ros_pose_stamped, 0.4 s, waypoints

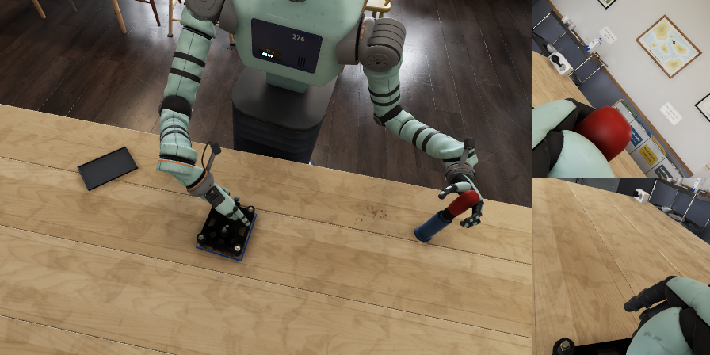R 520 23 862, -35 26 -90, 61 80 -1, 61, tips 13 -11 103, 13 89 104, 5 37 62. L 392 501 966, 78 -61 13, -62 -78 3, 58, tips 13 -4 104, 18 -75 105, 3 -75 105. Base. Camera 846 158 1554, -53 -12 -84, -32 94 7
right_pose: {position: {x: 0.5196, y: 0.0225, z: 0.8616}, orientation: {x: -0.313, y: -0.923, z: -0.069, w: 0.213}}
right_gripper: {position: 0.0609}
right_thumb: {thumb_x: 0.0126, thumb_y: -0.0106, thumb_z: 0.1032}
right_index: {index_x: 0.0128, index_y: 0.0891, index_z: 0.1038}
right_middle: {middle_x: 0.0054, middle_y: 0.0368, middle_z: 0.0625}
left_pose: {position: {x: 0.3922, y: 0.5013, z: 0.9663}, orientation: {x: 0.626, y: -0.204, z: 0.707, w: 0.258}}
left_gripper: {position: 0.0580}
left_thumb: {thumb_x: 0.0131, thumb_y: -0.0044, thumb_z: 0.1043}
left_index: {index_x: 0.0177, index_y: -0.0749, index_z: 0.1053}
left_middle: {middle_x: 0.0034, middle_y: -0.0750, middle_z: 0.1053}
base: {forward: 0.0000, left: 0.0000, turn_left: 0.000}

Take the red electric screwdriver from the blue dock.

right_pose: {position: {x: 0.5195, y: 0.0225, z: 0.8617}, orientation: {x: -0.313, y: -0.923, z: -0.069, w: 0.213}}
right_thumb: {thumb_x: 0.0131, thumb_y: -0.0099, thumb_z: 0.1036}
right_index: {index_x: 0.0127, index_y: 0.0886, index_z: 0.1041}
right_middle: {middle_x: 0.0054, middle_y: 0.0368, middle_z: 0.0626}
left_pose: {position: {x: 0.3922, y: 0.5012, z: 0.9663}, orientation: {x: 0.625, y: -0.205, z: 0.708, w: 0.257}}
left_gripper: {position: 0.0421}
left_thumb: {thumb_x: 0.0131, thumb_y: -0.0130, thumb_z: 0.1043}
left_index: {index_x: 0.0176, index_y: -0.0666, index_z: 0.1053}
left_middle: {middle_x: 0.0034, middle_y: -0.0668, middle_z: 0.1053}
base: {forward: 0.0000, left: -0.0001, turn_left: 0.000}
